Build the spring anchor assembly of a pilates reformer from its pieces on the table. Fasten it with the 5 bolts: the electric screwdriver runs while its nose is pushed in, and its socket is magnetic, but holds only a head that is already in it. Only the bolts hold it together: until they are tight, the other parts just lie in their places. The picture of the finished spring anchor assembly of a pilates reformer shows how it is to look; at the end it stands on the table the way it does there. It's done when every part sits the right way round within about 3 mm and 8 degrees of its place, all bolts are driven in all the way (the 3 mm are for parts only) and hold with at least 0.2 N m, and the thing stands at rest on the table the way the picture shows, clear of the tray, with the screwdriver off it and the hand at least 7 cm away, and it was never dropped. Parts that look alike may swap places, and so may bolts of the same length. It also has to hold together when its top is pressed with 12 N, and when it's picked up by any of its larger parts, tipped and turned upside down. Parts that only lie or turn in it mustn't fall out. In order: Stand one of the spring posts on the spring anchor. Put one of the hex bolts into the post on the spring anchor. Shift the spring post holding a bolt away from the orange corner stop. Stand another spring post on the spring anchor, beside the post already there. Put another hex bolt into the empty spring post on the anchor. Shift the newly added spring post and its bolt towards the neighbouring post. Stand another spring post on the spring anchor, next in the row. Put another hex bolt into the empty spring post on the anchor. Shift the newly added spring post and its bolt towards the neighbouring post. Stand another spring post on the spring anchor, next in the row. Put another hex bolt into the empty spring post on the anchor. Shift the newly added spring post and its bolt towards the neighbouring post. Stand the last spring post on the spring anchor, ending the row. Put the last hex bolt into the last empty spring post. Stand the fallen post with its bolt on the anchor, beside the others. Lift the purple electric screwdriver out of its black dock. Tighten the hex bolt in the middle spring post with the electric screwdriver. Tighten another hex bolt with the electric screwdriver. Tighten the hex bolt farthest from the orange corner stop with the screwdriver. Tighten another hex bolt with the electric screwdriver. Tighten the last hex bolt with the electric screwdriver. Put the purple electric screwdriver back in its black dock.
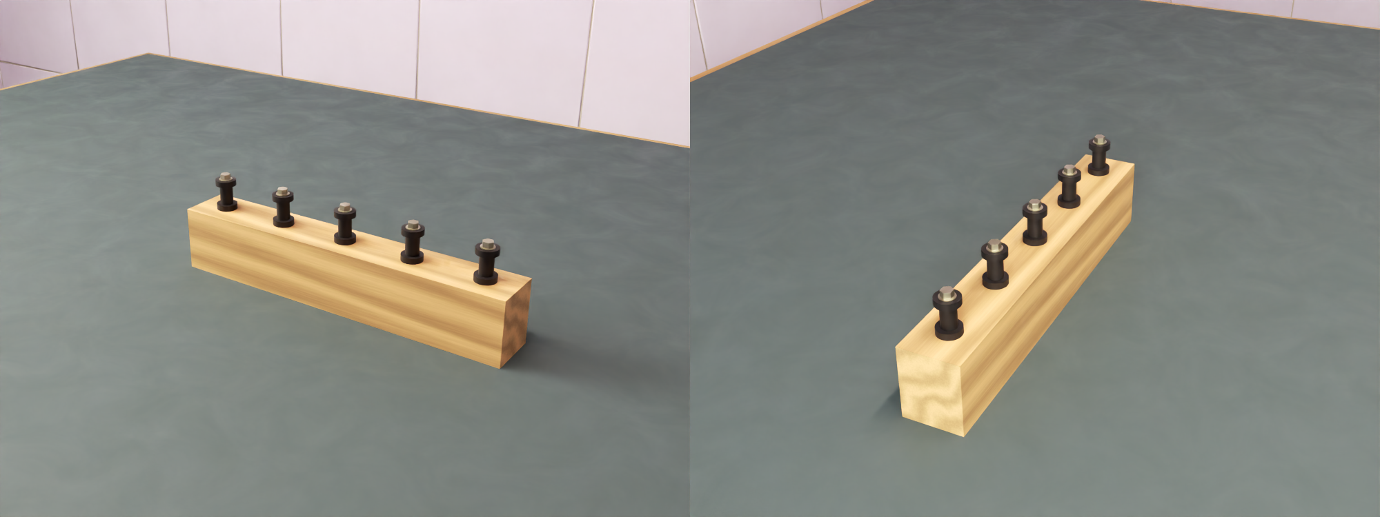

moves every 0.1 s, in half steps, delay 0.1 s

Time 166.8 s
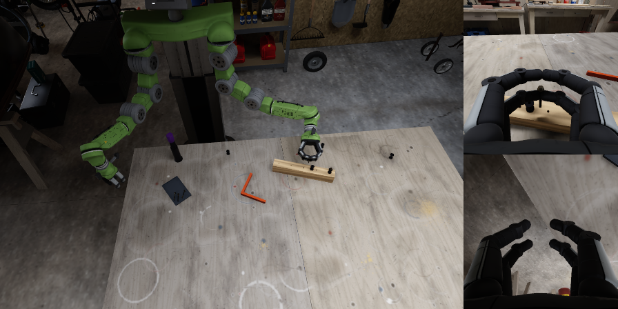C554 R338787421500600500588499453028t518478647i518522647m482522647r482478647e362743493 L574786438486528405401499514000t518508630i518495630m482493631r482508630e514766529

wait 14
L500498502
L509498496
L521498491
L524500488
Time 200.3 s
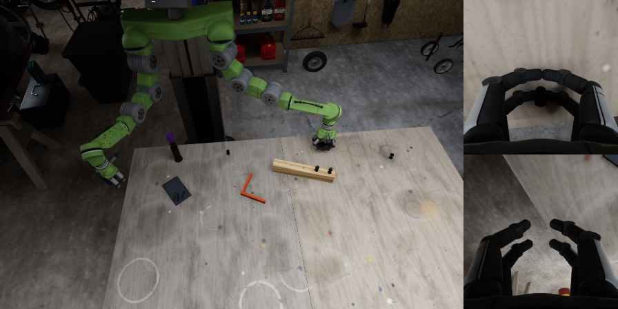C554 R338787421500600500588499453028t518478647i518522647m482522647r482478647e362742493 L603818479497598482401499514000t518508631i518495631m482488631r482512631e536750521

L500490508428500510500
L502490508433500511500
L501492506445500509500
L499496504460500505500
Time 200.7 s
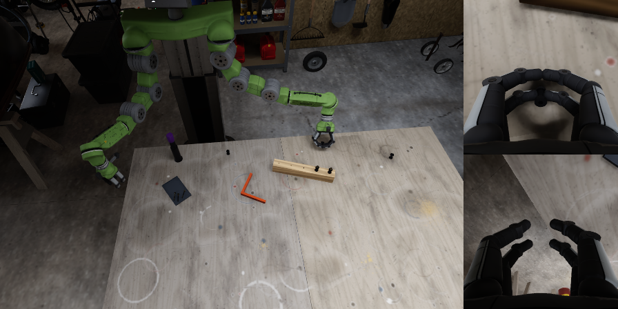C554 R338787421500600500588499453028t518478647i518522647m482522647r482478647e362742493 L603815479491580440401499514000t518508631i518495631m482488631r482512631e536755533

L498502502476500503500
L497506503488500503500t500499499i500502499m500502499
Lt500502499i500497499m500499499r500500499
L497502503t500508501i500490500m500495500r500504500
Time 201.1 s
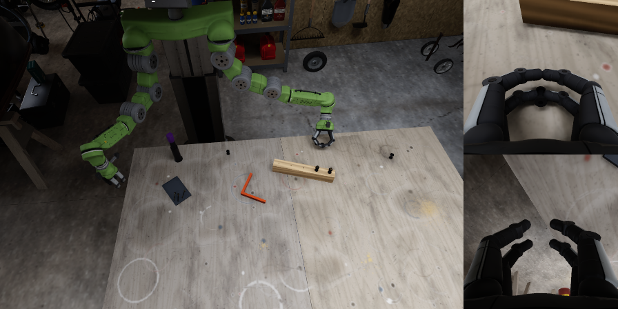C554 R338787421500600500588499453028t518478647i518522647m482522647r482478647e362742493 L603815478488566426401499514000t518508631i518495631m482488631r482512631e538755537

Lt500510501i500487500m500494500r500506500
Lt500508500m500494500r500506500
Lm500497500
Lr500501500
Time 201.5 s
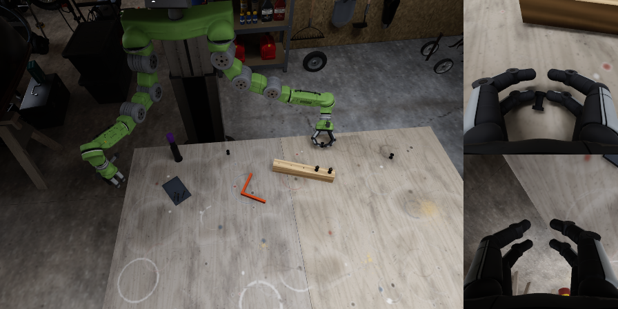C554 R338787421500600500588499453028t518478647i518522647m482522647r482478647e362742493 L603816479488566426401499514017t518517631i518484631m482483631r482517631e538756537

hold
hold
hold
hold
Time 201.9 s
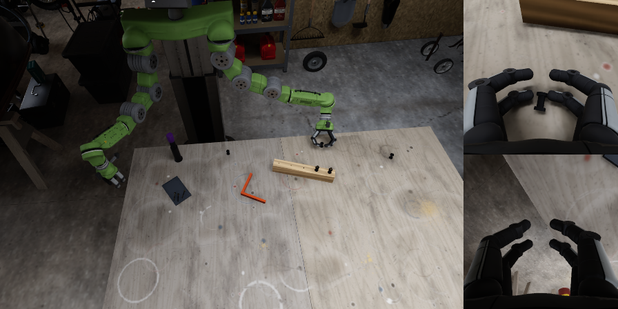C554 R338787421500600500588499453028t518478647i518522647m482522647r482478647e362742493 L603816479488566426401499514021t518519630i518482631m482482631r482518630e538756537

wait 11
Lt500501500i500498500m500499500r500501500
L498498500512504497500t500502500i500497500m500497500r500503500
L498500502527508494500
L496502501545512492500
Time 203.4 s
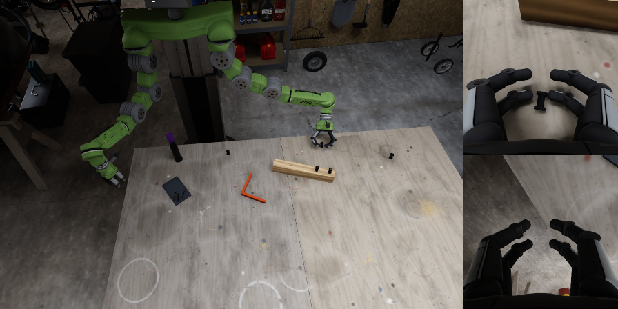C554 R338787421500600500588499453028t518478647i518522647m482522647r482478647e362742493 L603816479488570429401499516024t518520630i518480631m482480631r482520631e538755536

L494504501559514489500t500499500i500501500m500501500r500499500
L494506501568516484500t500499500i500501500m500501500r500499500e493488444
L495508503569516480500
L495510503563510481500
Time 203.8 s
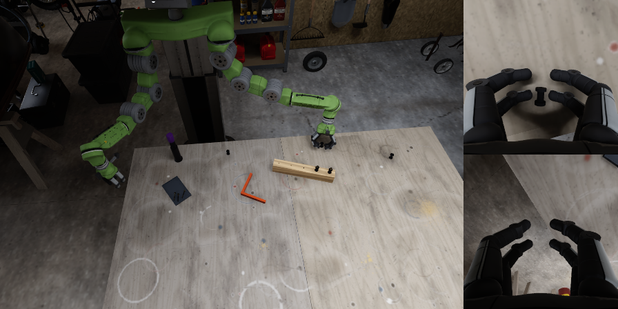C554 R338788421500600500588499453028t518478647i518522647m482522647r482478647e362742493 L602819480490593465403499526024t518520630i518480631m482480631r482520630e538752528

L498510500554504484500
L498512500541500489500
L498508500527500492500
L498504500513500495500
